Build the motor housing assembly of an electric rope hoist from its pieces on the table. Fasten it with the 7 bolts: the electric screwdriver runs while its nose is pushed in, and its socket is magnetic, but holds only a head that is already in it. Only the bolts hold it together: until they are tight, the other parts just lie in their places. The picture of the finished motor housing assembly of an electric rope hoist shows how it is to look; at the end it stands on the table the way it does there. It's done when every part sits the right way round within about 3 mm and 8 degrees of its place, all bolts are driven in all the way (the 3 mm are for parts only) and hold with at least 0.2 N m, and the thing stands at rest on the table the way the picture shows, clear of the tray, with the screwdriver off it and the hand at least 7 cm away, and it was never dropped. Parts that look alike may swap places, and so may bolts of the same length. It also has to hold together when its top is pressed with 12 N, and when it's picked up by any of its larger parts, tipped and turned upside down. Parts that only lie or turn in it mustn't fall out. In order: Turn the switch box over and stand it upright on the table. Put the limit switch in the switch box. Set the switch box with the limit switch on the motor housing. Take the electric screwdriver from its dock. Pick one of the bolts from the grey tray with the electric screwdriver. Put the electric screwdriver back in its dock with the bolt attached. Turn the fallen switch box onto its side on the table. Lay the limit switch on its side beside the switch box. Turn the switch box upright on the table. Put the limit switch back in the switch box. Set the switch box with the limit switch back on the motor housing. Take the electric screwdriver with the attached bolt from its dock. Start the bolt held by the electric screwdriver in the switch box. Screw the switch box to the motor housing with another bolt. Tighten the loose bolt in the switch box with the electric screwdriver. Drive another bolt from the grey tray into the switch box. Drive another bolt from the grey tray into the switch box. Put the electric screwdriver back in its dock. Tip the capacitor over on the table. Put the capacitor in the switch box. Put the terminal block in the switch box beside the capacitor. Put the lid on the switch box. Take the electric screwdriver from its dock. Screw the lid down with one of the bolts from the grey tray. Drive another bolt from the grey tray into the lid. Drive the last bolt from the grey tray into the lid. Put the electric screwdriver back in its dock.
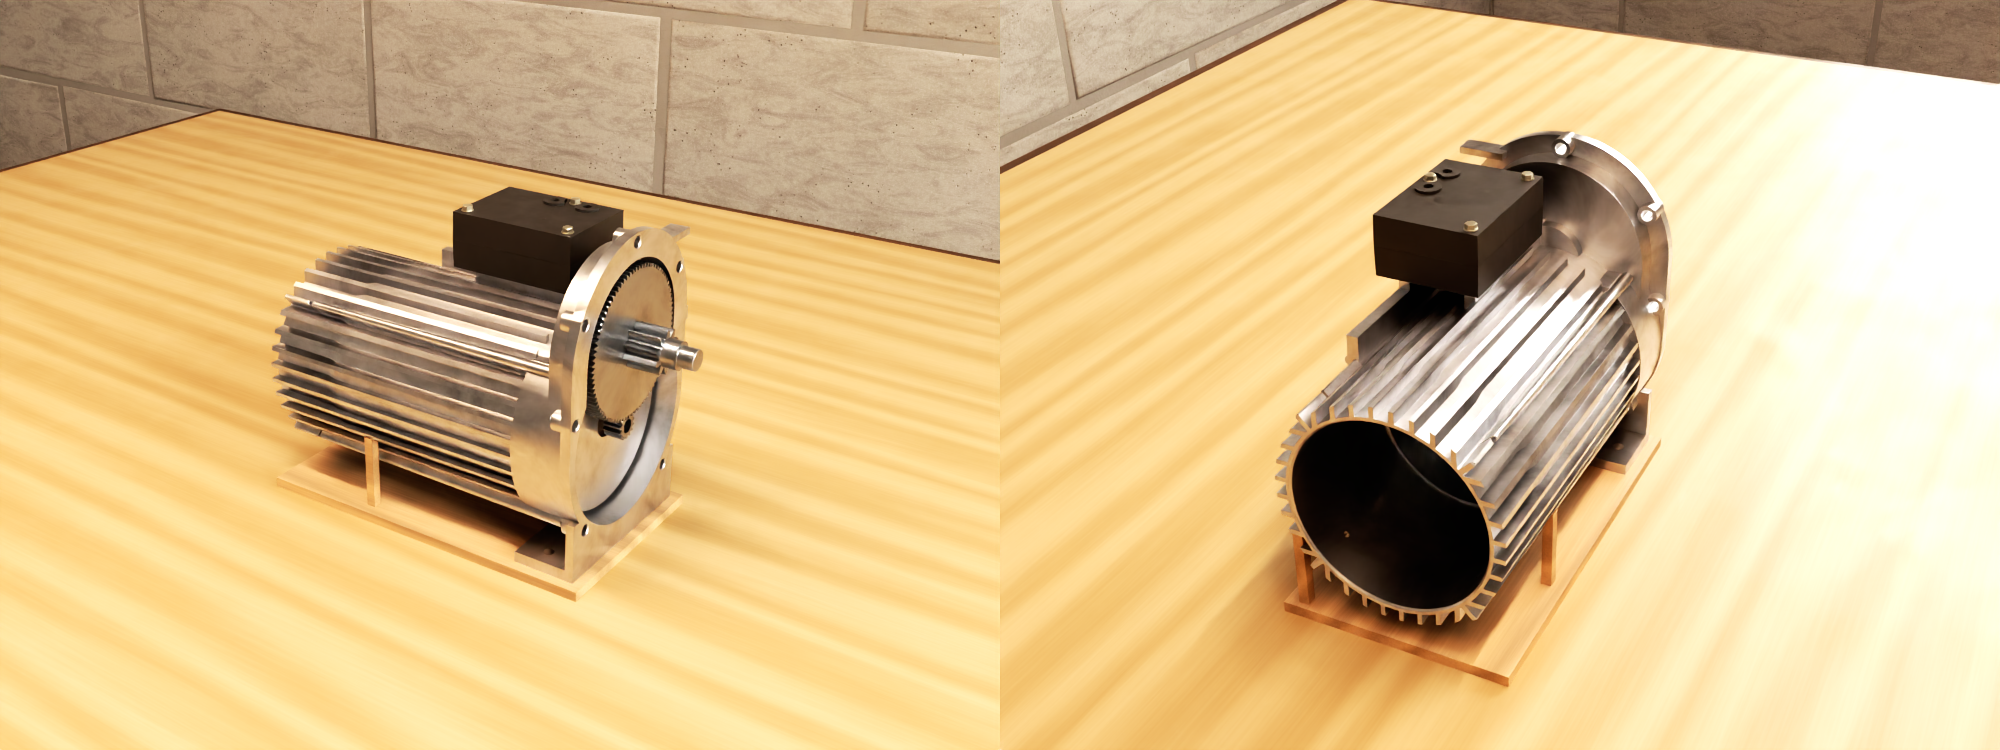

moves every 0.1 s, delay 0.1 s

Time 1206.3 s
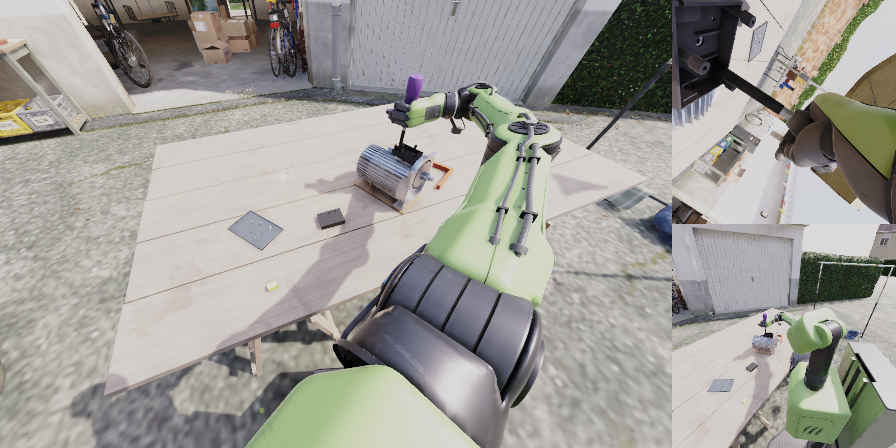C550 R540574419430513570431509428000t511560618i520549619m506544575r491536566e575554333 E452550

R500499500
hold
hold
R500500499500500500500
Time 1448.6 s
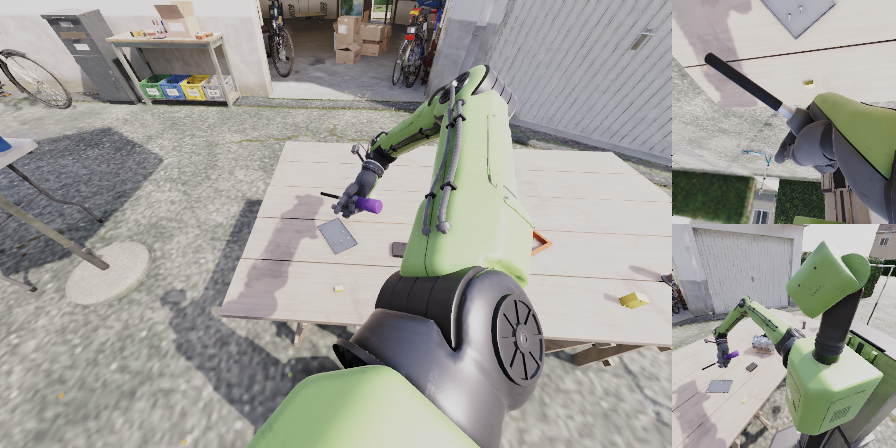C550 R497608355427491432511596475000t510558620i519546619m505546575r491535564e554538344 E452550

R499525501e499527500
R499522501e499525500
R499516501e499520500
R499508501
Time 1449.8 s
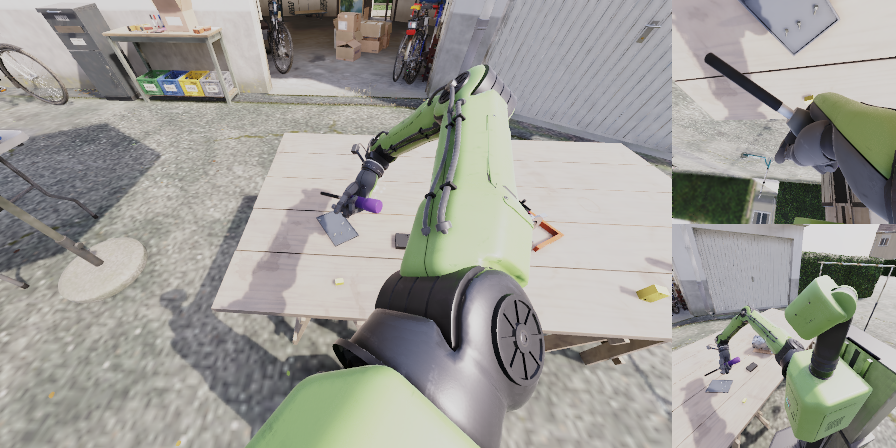C550 R498608356427491432512596475000t510558620i519546619m505546575r491535564e554539344 E452550

R499522501e500524500
R499525501e499527500
R499525501e499528500
R499522501e499526500
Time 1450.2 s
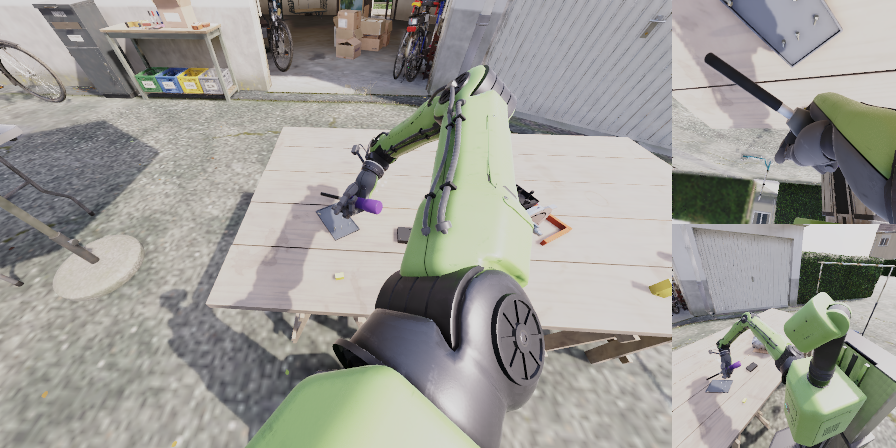C550 R498609355427491433511596475000t510558620i519546619m505546575r491535564e554538344 E452550

R499517501e499521500
R499508501
hold
hold
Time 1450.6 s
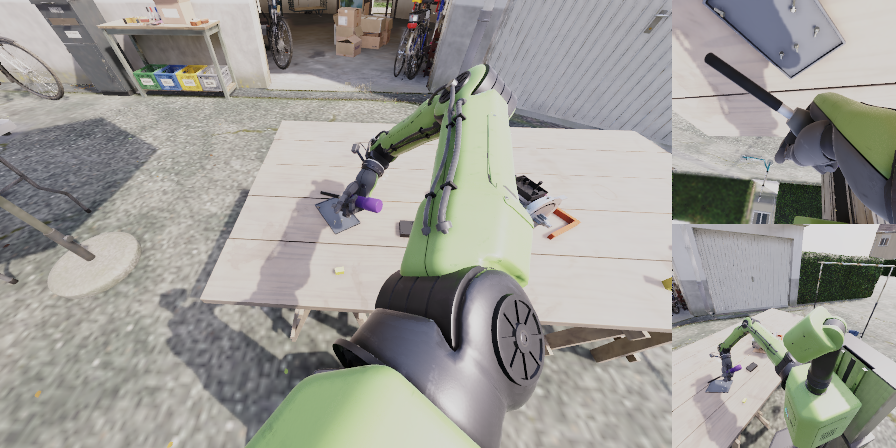C550 R497608356427491432511596475000t510558620i519546619m505546575r491535564e554539343 E452550

hold
hold
hold
R499501500
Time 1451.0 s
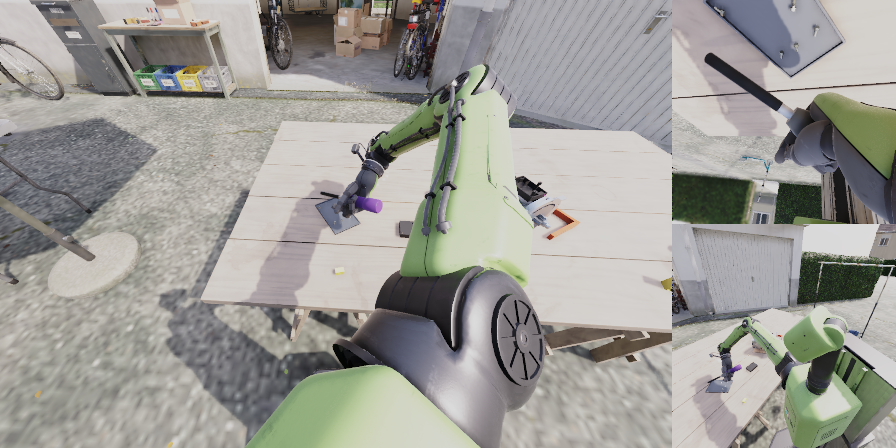C550 R498608356427491432511596475000t510558620i519546619m505546575r491535564e554539344 E452550

R499506500e500508500
R499514500e500517500
R499522501e500524500
R499525501e499527500
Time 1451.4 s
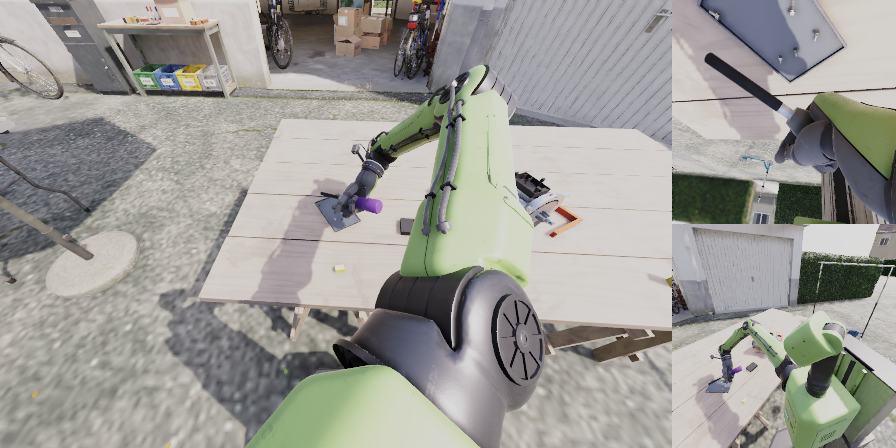C550 R498608355427491432511596475000t510558620i519546619m505546575r491535564e554538344 E452550

R499526501e499528500
R499523501e499527500
R499517501e500522500
R499509501
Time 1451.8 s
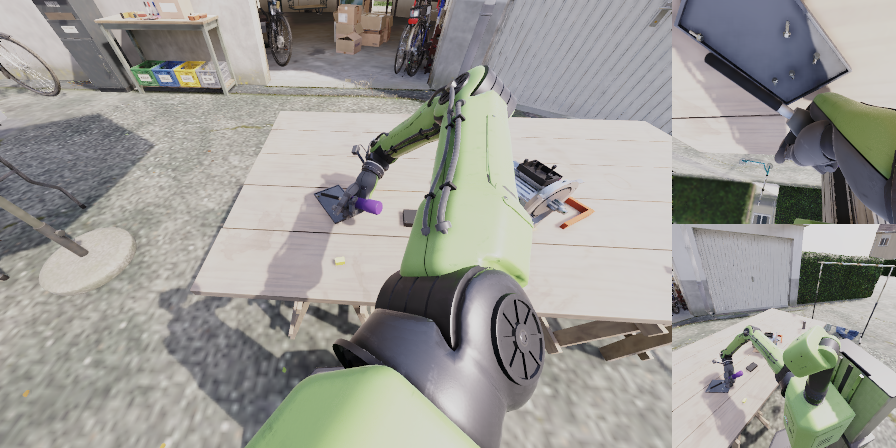C550 R498609355427491433511596475000t510558620i519546619m505546575r491535564e554538344 E452550

hold
hold
hold
hold
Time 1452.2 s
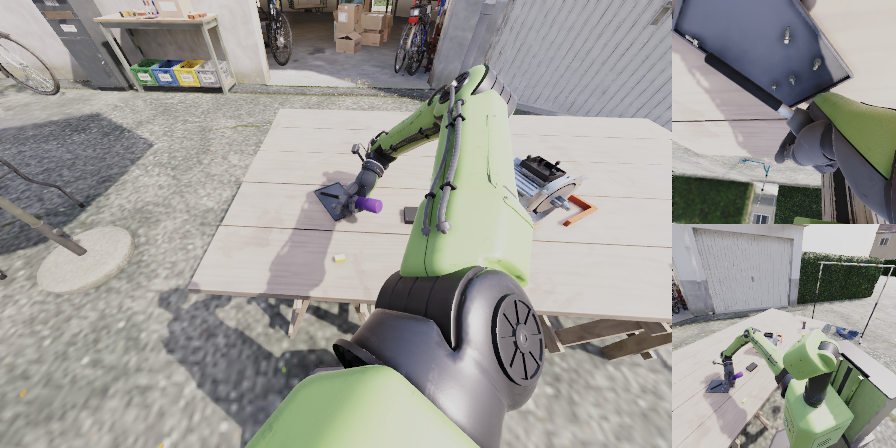C550 R498608356427491432511596475000t510558620i519546619m505546575r491535564e554539344 E452550

hold
hold
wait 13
R497503502502500498500
R496507503503499496500
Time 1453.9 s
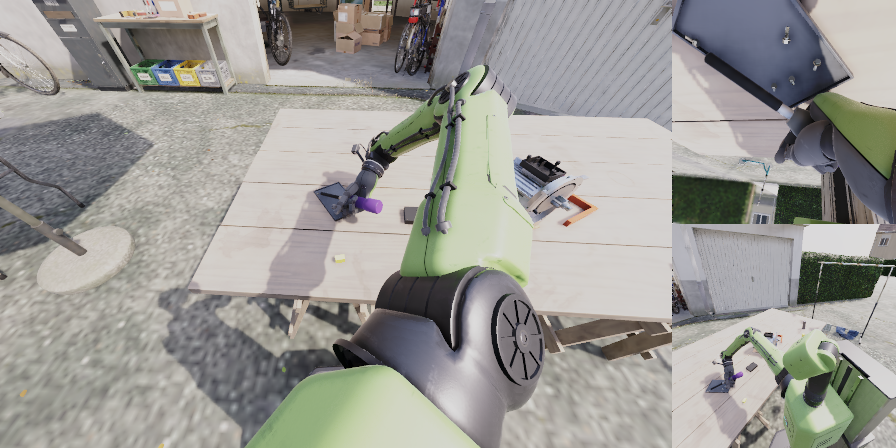C550 R498608356427491432511596475000t510558620i519546619m505546575r491535564e554539344 E452550

R497506503503499497500
hold
hold
hold
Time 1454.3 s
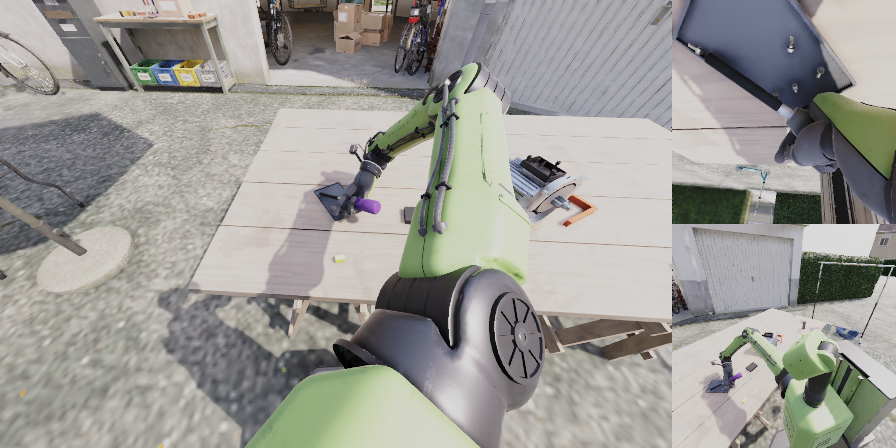C550 R497610356427495432514597478000t510558620i519546619m505546575r491535564e552539344 E452550

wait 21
Rt514527483
hold
hold
R498501500500501499500
R494502499501502498500
R493503499
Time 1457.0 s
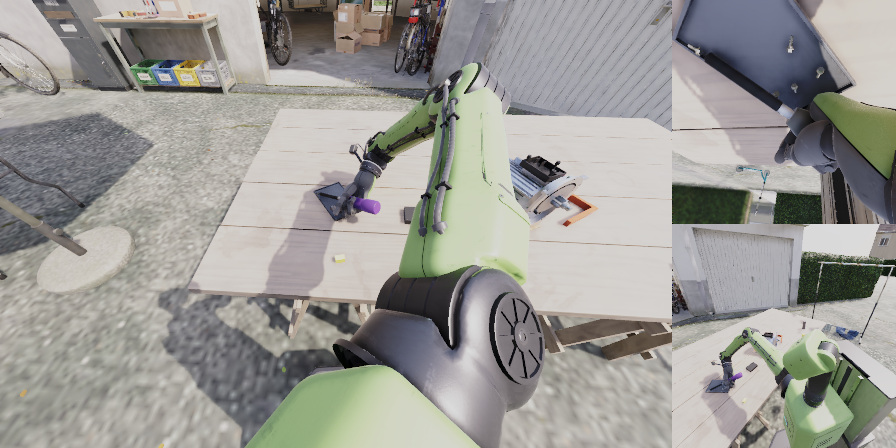C550 R497611356427496432515596478000t510558620i519546619m505546575r491535564e552539344 E452550

R494504501502500498500
R495504503503499497500
R496503503503499497500
R497501503502500497500
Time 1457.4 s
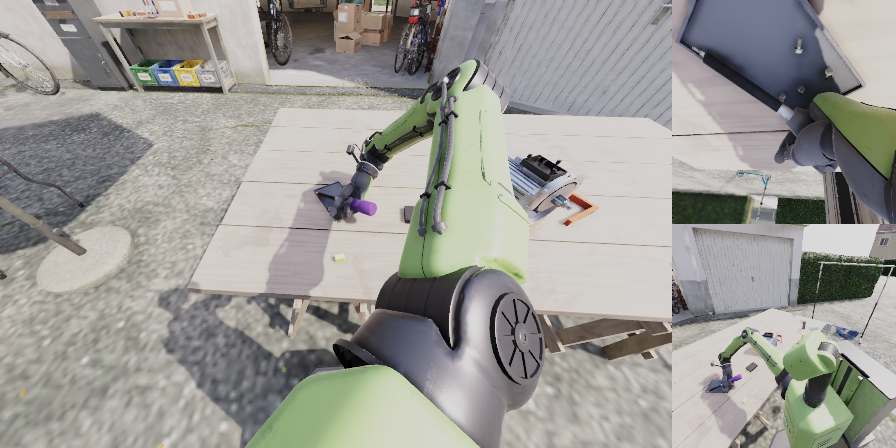C550 R494612357426499432517597481000t510558620i519546619m505546575r491535564e550538345 E452550

R498500503502500497500
R498500503502499497500
R497501503501499497500
R497502503500498496500
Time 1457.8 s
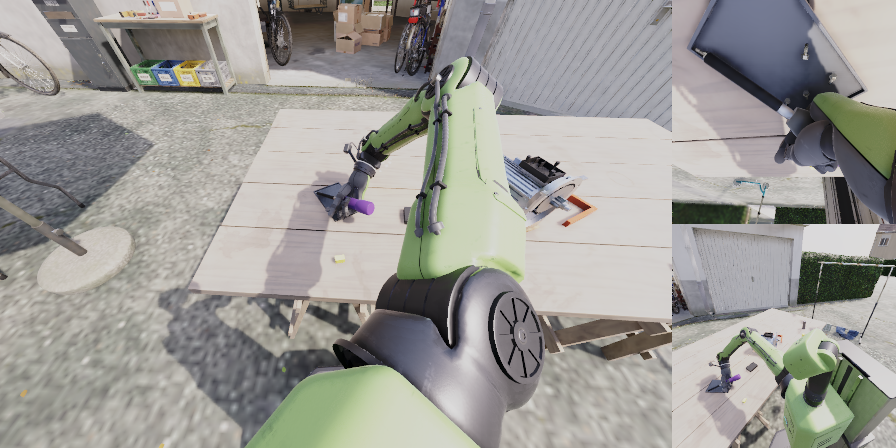C550 R493613358427504432520597484000t510558620i519546619m505546575r491535564e548537345 E452550

R496502503499496493500
R496502503499495492500r500501496
hold
R498501501499498497500t509524486i502487492
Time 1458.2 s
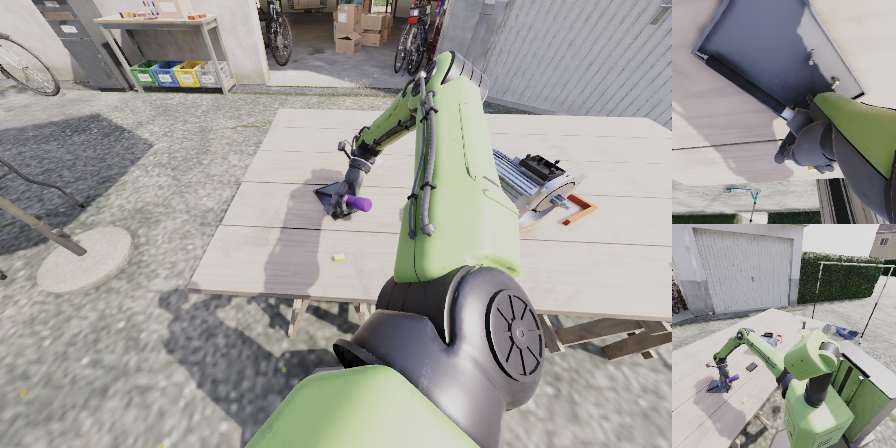C550 R492614360430510429528595486000t510558620i519546619m505546575r491536564e541536347 E452550

R497502500499498497500
R496502500500497497500i502488493
R497502500r500501496
R498502501499497498500
